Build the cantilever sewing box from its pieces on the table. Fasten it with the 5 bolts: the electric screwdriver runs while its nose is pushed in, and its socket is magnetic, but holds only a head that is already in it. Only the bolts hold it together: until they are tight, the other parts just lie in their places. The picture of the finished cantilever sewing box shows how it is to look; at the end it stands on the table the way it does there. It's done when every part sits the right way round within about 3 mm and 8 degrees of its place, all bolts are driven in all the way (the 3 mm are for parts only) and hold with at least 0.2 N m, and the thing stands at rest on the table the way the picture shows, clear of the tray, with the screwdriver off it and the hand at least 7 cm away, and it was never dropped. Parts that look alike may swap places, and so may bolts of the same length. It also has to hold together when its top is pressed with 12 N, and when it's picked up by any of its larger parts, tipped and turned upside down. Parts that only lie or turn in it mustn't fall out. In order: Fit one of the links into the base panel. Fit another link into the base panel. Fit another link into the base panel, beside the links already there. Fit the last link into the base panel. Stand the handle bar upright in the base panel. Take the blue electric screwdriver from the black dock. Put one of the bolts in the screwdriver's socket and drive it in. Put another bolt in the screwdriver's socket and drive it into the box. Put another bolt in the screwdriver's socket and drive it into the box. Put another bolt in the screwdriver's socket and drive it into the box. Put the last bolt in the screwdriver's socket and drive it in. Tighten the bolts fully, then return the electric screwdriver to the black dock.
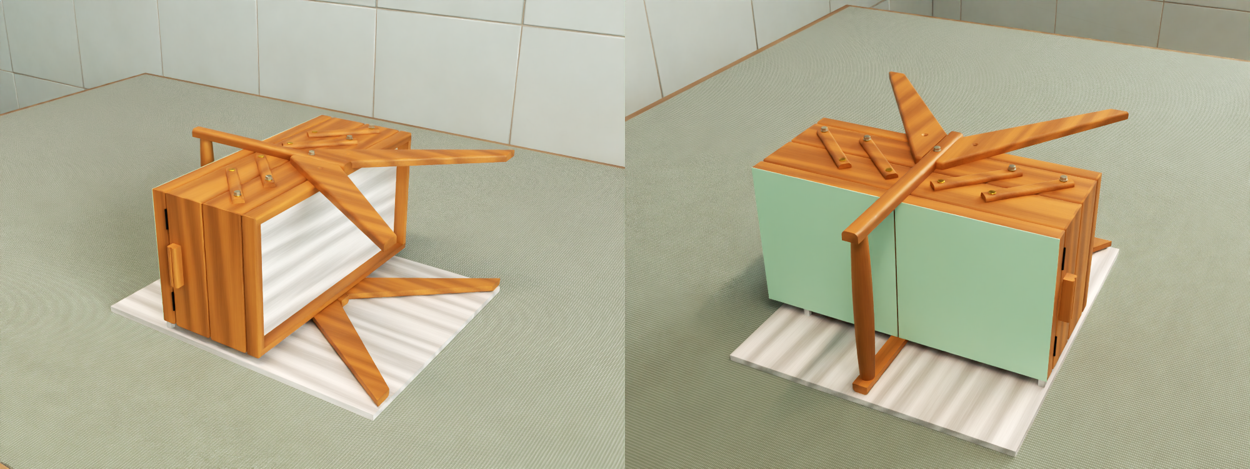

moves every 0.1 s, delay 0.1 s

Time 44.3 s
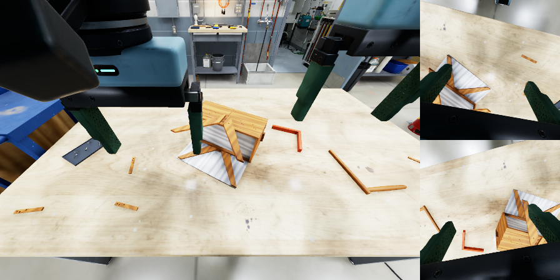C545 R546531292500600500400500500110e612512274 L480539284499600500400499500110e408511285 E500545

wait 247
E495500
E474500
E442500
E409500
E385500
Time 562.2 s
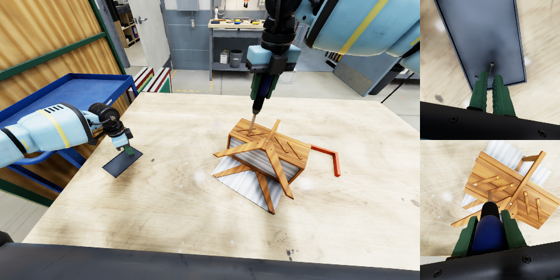C548 R538557344501600500599499512034e589517288 L407632349500600501448499586010e379555279 E503548

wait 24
R501499500 L500502499500499500500
R501500500 L499506499500498500500
R501501501 L498509499500497500500
R501501501 L498510499
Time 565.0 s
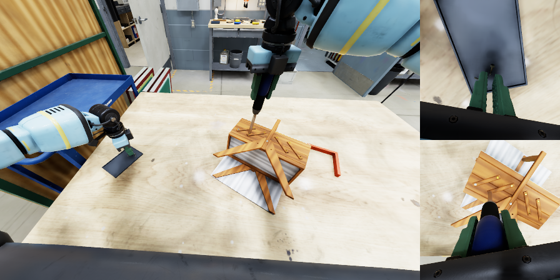C548 R538558344500600500599500512034e589517288 L407633349500600501446499584010e379556279 E503548

L499508499500499500500
R500501501
R500501500
R499501499
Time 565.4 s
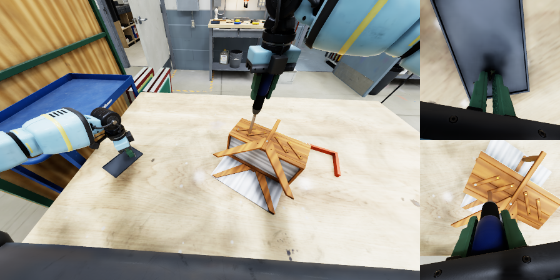C548 R538558345500600500599500512034e588517289 L406636349500600501445499584010e379557279 E503548

R500501499 L500500501500500500490
hold
R501502500 L500500500
R501504500
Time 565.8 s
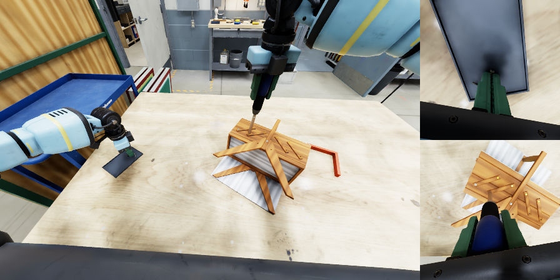C548 R538558344500600500599500512034e589517289 L406636349500600501445499584002e379557280 E503548

R501505501
hold
R500504501
R500504500
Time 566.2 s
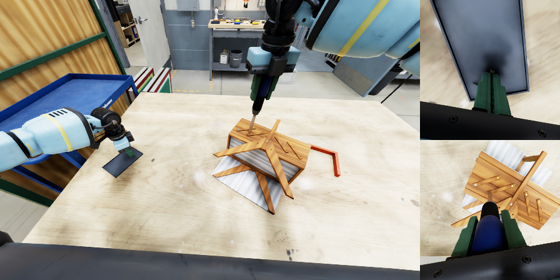C548 R538558345500600500599500512034e589517289 L406636349500600501445499584002e379557280 E503548

hold
hold
hold
R500504500
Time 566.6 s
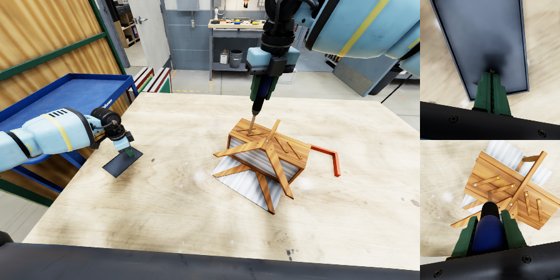C548 R538558344500600501599499512034e589517289 L406636349500600501445499584002e379557280 E503548

hold
hold
hold
R501504501
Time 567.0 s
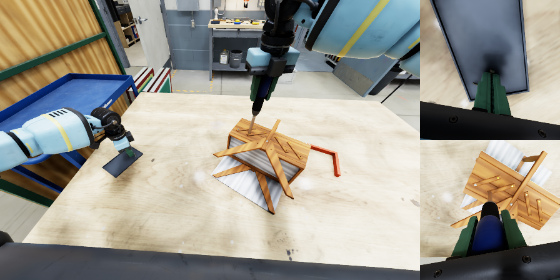C548 R538559344501600501599499512034e589517289 L406636349500600501445499584002e379557280 E503548

hold
hold
hold
hold
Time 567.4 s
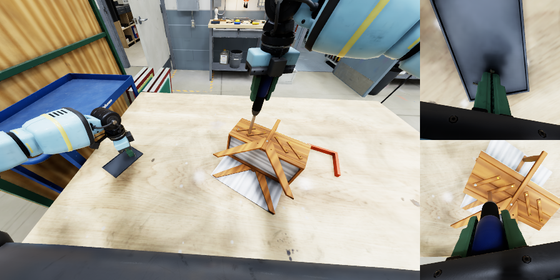C548 R538559345500600500599500512034e589517289 L406636349500600501445499584002e379557280 E503548

R501504500
hold
hold
hold
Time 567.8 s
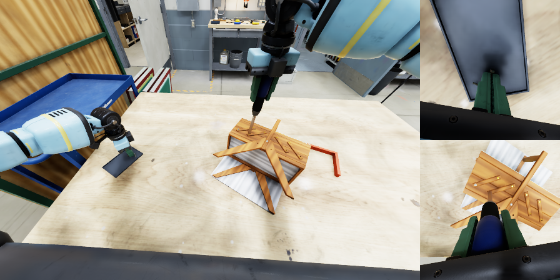C548 R538559344500600501599500512034e589517289 L406636349500600501445499584002e379557280 E503548

hold
hold
hold
hold
